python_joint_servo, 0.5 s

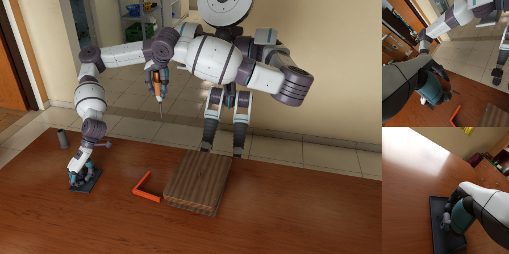R joints 99 74 -90 105 -139 56 -105, 716 -496 2, 0 0 -100, 91 -42 0, 0, tips 24 44 133, 27 72 135, 9 55 92. L joints 128 16 -74 102 -61 78 144, 521 -183 397, 5 4 -100, 57 82 7, 25, tips 22 -34 153, 33 -80 154, 9 -78 154. Torso joints 392. Base. Camera 1537 259 971, -79 -24 -56, -28 96 -2
right.servo_j([1.720, 1.296, -1.567, 1.837, -2.434, 0.977, -1.834])
right.gripper.move(0.000)
right.move_thumb(0.024, 0.044, 0.133)
right.move_index(0.027, 0.072, 0.135)
right.move_middle(0.009, 0.055, 0.092)
left.servo_j([2.225, 0.283, -1.292, 1.782, -1.060, 1.365, 2.513])
left.gripper.move(0.025)
left.move_thumb(0.022, -0.034, 0.153)
left.move_index(0.033, -0.080, 0.154)
left.move_middle(0.009, -0.078, 0.154)
torso.move(0.392)
base.move(0.000, 0.000, 0.000)

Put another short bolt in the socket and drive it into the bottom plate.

right.move_thumb(0.024, 0.046, 0.133)
right.move_index(0.027, 0.071, 0.136)
right.move_middle(0.009, 0.055, 0.093)
left.servo_j([2.224, 0.281, -1.293, 1.784, -1.063, 1.359, 2.514])
left.gripper.move(0.009)
left.move_thumb(0.024, -0.057, 0.146)
left.move_index(0.031, -0.065, 0.149)
left.move_middle(0.009, -0.070, 0.151)
